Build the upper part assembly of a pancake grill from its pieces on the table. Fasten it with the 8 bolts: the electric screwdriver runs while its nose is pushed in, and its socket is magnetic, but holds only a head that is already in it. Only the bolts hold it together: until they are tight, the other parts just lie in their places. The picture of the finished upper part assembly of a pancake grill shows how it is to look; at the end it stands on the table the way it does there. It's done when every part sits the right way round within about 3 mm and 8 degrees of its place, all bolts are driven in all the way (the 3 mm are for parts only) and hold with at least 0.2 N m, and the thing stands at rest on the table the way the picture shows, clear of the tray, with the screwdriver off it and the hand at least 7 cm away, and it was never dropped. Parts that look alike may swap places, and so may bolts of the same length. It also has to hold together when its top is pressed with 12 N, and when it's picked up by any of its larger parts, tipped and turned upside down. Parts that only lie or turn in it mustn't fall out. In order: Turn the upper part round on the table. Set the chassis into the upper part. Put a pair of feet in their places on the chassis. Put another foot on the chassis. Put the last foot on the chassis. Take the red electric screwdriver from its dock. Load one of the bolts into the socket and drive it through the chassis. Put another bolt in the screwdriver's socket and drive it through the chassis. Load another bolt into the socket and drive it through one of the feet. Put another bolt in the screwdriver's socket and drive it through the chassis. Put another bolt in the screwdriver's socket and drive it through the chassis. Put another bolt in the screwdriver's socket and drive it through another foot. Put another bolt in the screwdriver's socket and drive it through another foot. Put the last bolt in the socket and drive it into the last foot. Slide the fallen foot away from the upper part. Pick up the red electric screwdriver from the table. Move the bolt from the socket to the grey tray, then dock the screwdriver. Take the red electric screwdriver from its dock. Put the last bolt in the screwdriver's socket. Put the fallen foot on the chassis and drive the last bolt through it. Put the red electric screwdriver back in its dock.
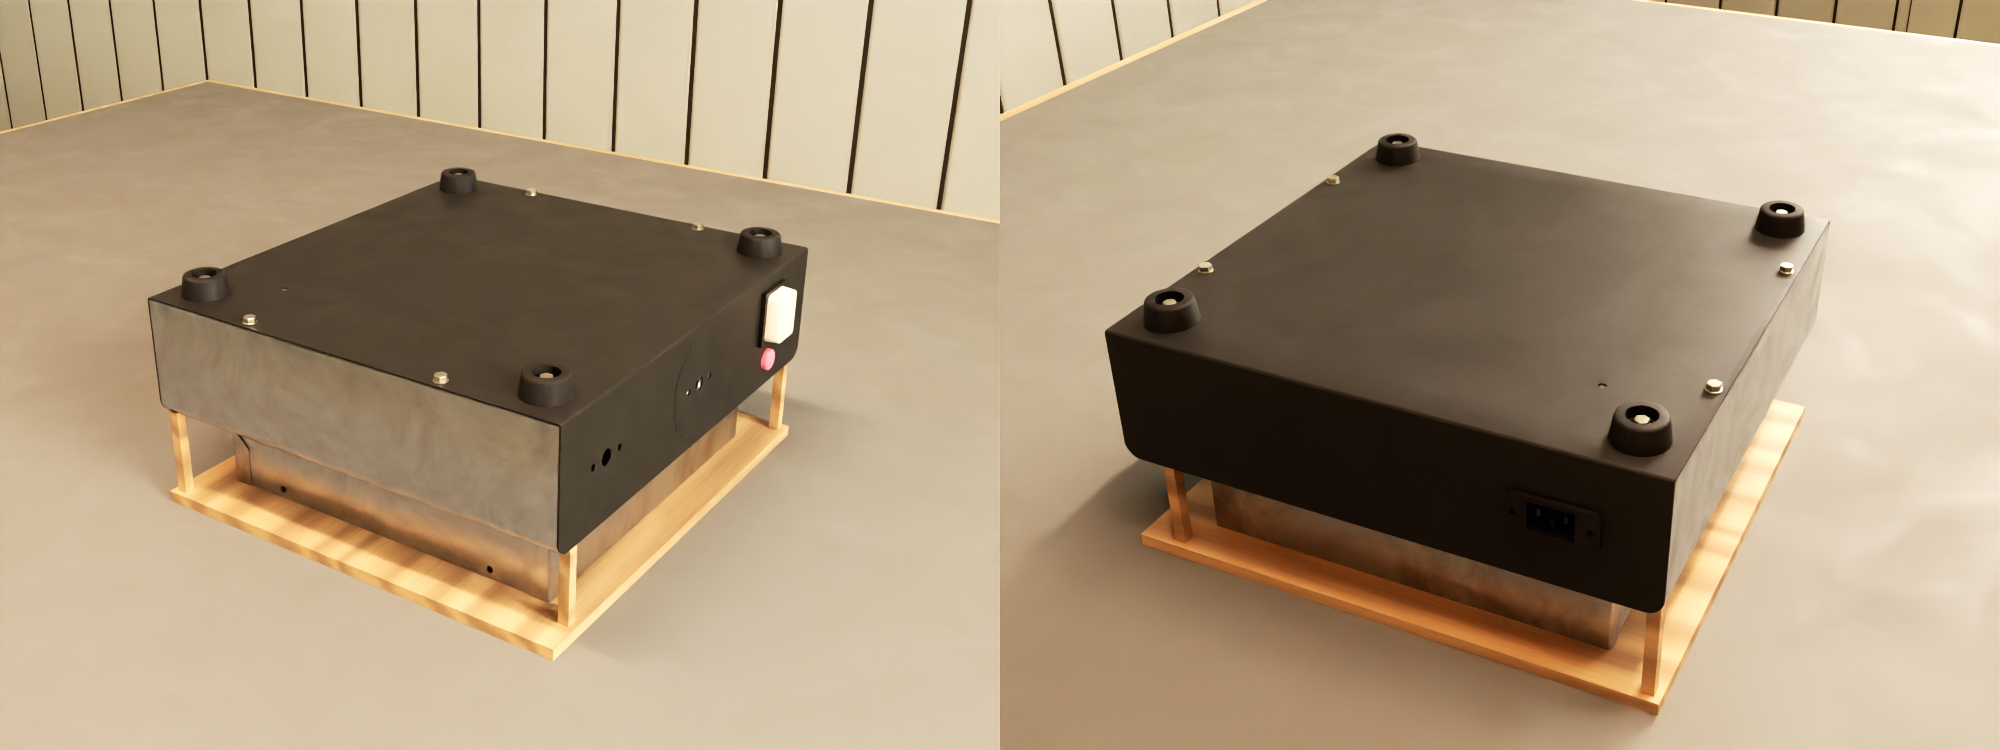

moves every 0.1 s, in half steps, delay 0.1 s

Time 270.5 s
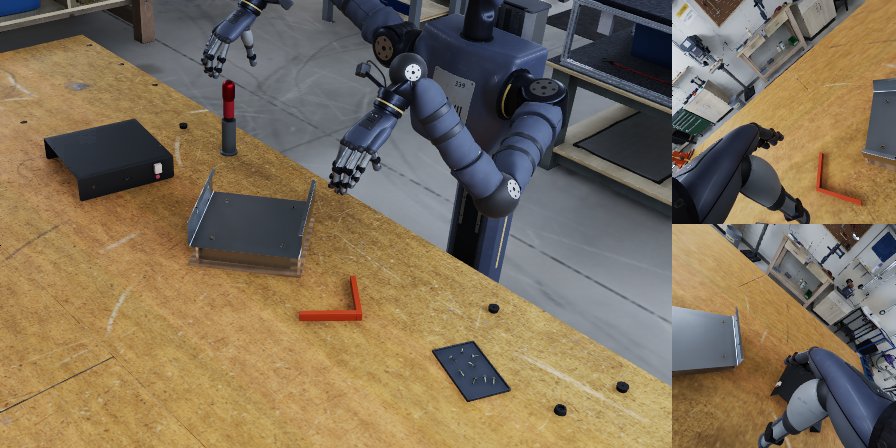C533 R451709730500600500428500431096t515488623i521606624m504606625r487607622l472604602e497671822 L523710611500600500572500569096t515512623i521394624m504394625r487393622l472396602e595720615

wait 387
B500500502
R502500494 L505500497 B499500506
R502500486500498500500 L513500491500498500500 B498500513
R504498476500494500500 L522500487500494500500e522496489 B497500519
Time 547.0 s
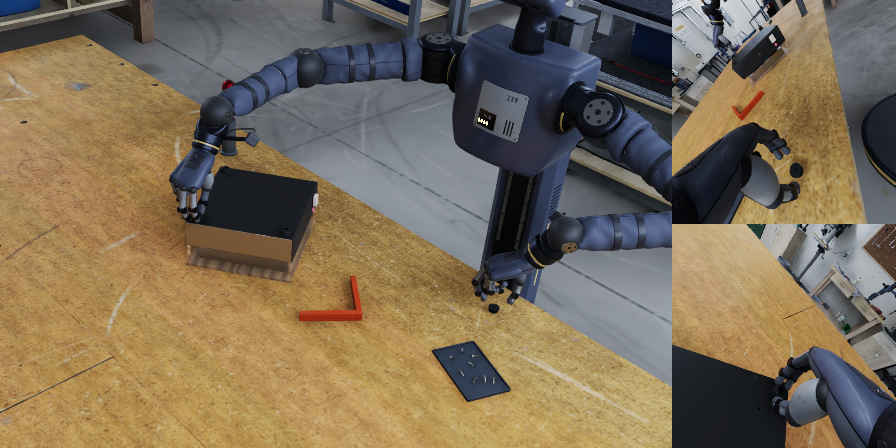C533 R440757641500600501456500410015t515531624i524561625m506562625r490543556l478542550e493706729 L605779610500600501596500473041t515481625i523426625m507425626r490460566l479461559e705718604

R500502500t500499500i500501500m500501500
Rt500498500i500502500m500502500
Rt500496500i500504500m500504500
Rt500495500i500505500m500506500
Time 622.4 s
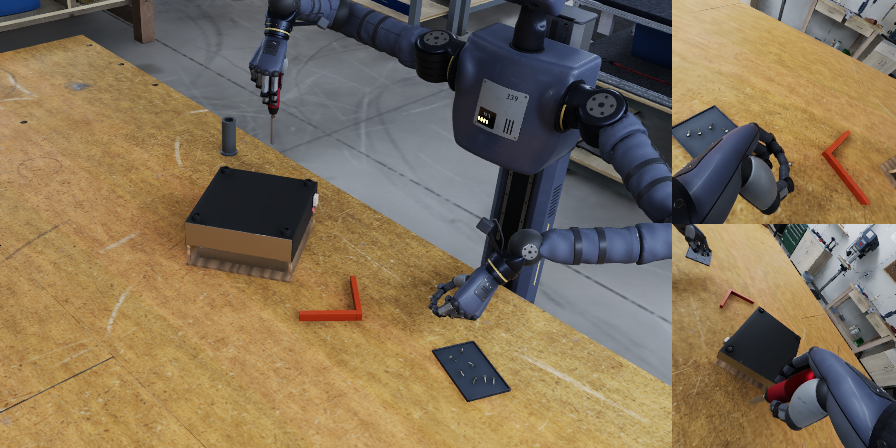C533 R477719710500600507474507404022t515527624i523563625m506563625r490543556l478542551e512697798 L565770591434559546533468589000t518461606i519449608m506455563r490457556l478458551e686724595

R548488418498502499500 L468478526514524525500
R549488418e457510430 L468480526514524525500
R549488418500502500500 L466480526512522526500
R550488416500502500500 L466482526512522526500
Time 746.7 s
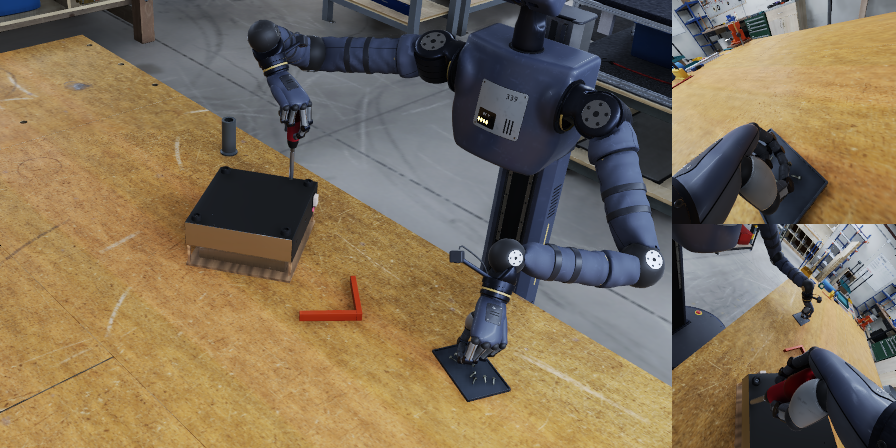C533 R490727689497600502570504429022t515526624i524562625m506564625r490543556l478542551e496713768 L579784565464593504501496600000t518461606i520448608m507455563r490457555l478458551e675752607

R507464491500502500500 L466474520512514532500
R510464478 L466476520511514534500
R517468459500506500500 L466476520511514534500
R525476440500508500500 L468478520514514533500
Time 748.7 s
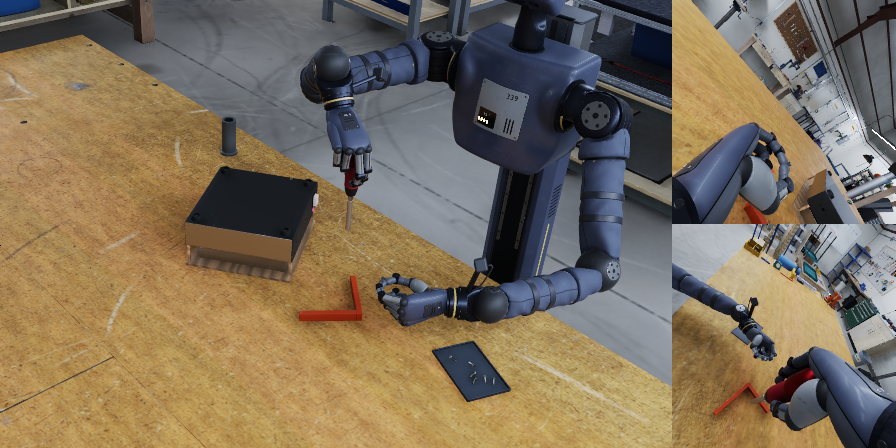C533 R523713612499600504541504409022t515526624i524562625m506564625r490543556l478542551e505702699 L537756588422495563563495578000t518461606i520449608m507455563r490457555l478458551e656767621

R538492415498512501500 L485490510505506514500
R536496421498510501500 L492494508502504507500
R528502437498508499500
R519508455500506500500
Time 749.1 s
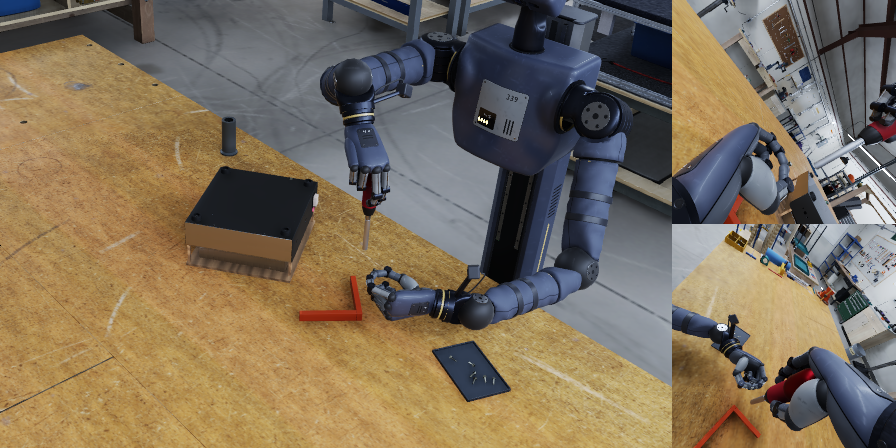C533 R531712594499600505534505406022t515526624i524562625m506564625r490543556l478542551e516696685 L533754590426483566567500575000t518461606i520449608m507455563r490457555l478458551e648769625

R507508473
R503506490498502501500
hold
R499500502
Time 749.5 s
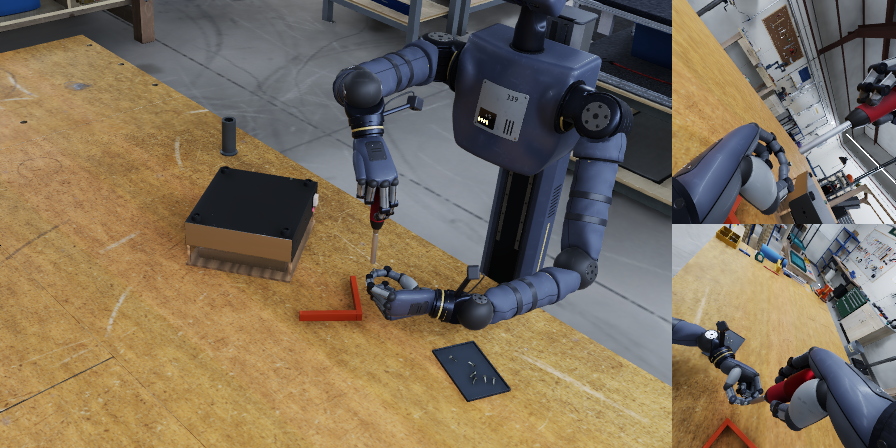C533 R534714587499600505531505405022t515526624i524562625m506564625r490543556l478542551e522695680 L533754591427483566567500574000t518461606i520449608m507455563r490457555l478458551e648769625

hold
hold
hold
hold
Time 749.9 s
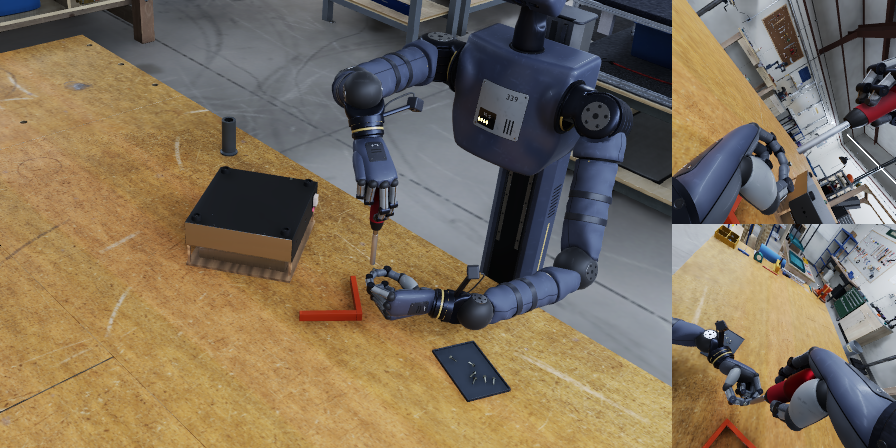C533 R534714587499600504531504405022t515526624i524562625m506564625r490543556l478542551e522695680 L533754591427483566567499574000t518461606i520449608m507455563r490457555l478458551e648769625

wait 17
Rt502522493
hold
hold
hold
hold
hold
hold
hold
hold
Lt502486491i502513491
Lt502482488i503517487
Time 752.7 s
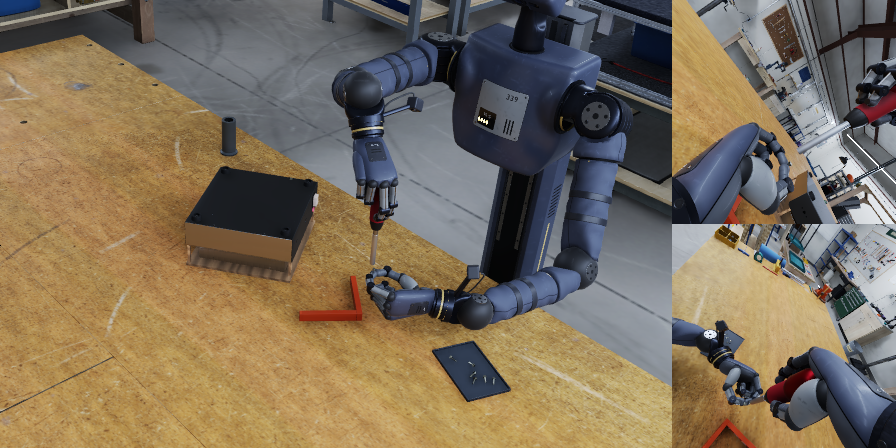C533 R534714587499600504531504405022t515526624i524562625m506564625r490543556l478542551e522695680 L533754591427483566567499574000t518461606i520449608m507455563r490457555l478458551e648769625

Lt503481487
Li504517486
hold
hold
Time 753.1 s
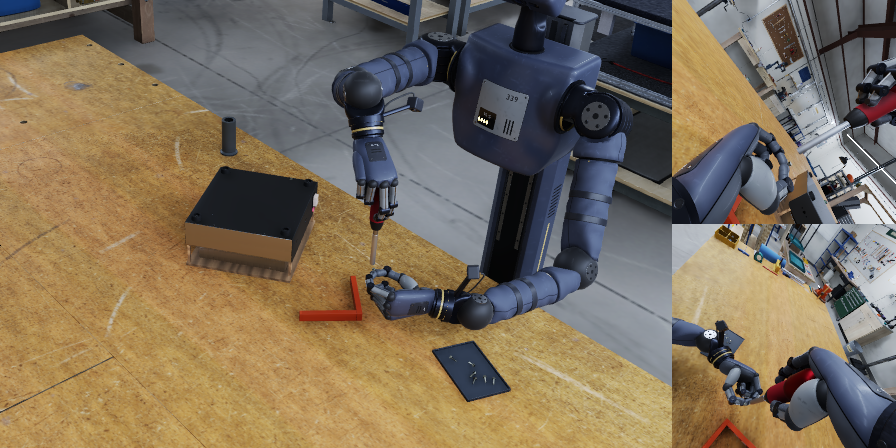C533 R534714587499600504531504405022t515526624i524562625m506564625r490543556l478542551e522695680 L533754591427483566567499574000t518461606i519449608m507455563r490457555l478458551e648769625

hold
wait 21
R501500502
R503504505
R502510507
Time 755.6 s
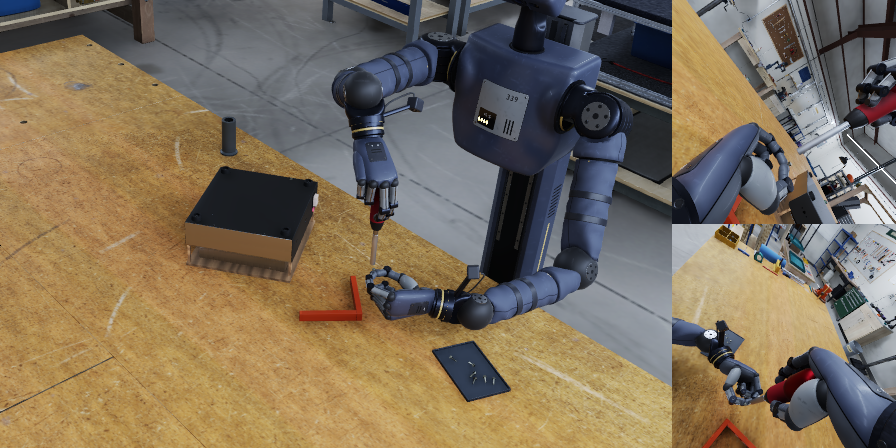C533 R534715587499600504531504405022t515526624i524562625m506564625r490543556l478542551e522695680 L533754591427483566567499574000t518461606i519449608m507455563r490457555l478458551e648769625

R504512509
R504514507
R504514507
R503510505501504498500 L500498500
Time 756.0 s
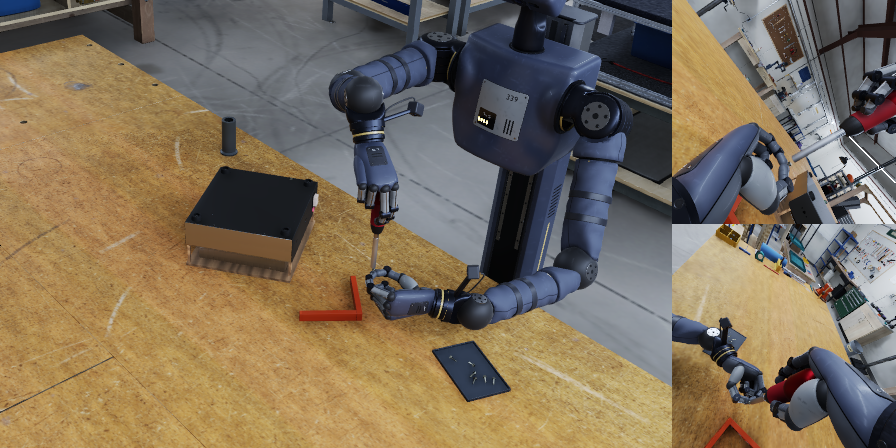C533 R535718589499600504531504405022t515526624i524562625m506564625r490543556l478542551e520698682 L533754591427483566567499574000t518461606i519449608m507455563r490457555l478458551e648769625

R501508502501510498500
R502504501500518500500
R502504501500524500500t502522493e492496508
R500500500500530500500 Li504518486
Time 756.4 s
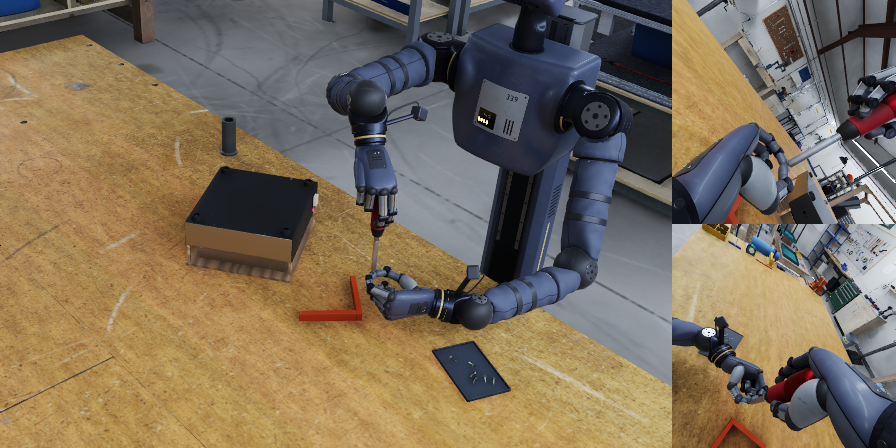C533 R535719589500600504521504402022t515526624i524562625m506564625r490543556l478542551e518700683 L533754590427483566567499574000t518460606i519448608m507455563r490457555l478458551e648769625

R499500502500536500500
R499500502500538500500
R500498500500538500500
R500498500500538500500
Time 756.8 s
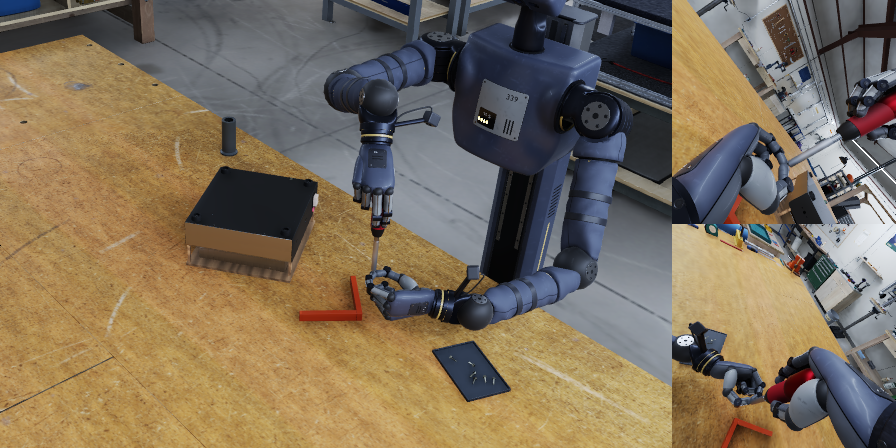C533 R535719589501600504495504400022t515526624i524562625m506564625r490543556l478542551e517699684 L533754591427483566567499574000t518460606i519449608m507455563r490457555l478458551e648769625

R500498500499538502500
R500500500499538502500
R500500500500538500500
R500500500500538500500
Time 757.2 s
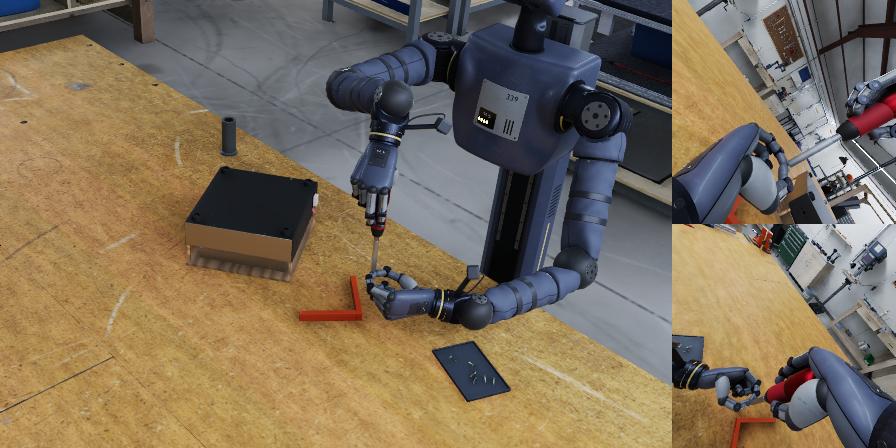C533 R535719589502600503467504406022t515526624i524562625m506564625r490543556l478542551e518697683 L533754590427483566567499574000t518460606i519449608m507455563r490457555l478458551e648769625

R499500502500538500500
R501500502500538500500
R499500502499538502500
R500498500499538502500
